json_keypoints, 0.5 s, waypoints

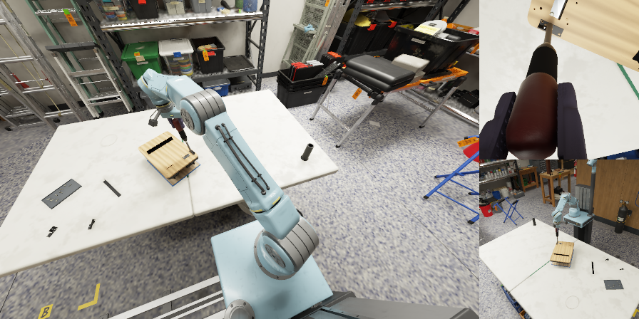R 665 245 289, -5 -8 -100, 44 89 -9, 34. Base. Camera 11 159 773, 59 -21 -78, -34 -94 0
{"arm": {"points": [670.9, 254.4, 408.6, 653.3, 220.7, 291.7, 677.0, 268.6, 286.7]}, "base": [0.0, 0.0, 0.000]}

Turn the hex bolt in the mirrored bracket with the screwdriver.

{"arm": {"points": [670.1, 254.4, 406.8, 654.6, 223.7, 289.6, 674.4, 264.0, 285.1]}}
